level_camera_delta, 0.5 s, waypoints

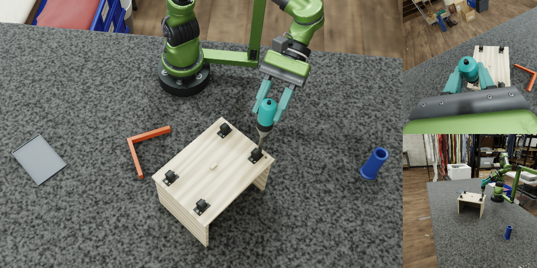R 132 761 528, -38 58 -72, -88 1 47, 37. Camera 1108, -1 85 53, 100 1 0

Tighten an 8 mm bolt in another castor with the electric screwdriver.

R500503500500500500491
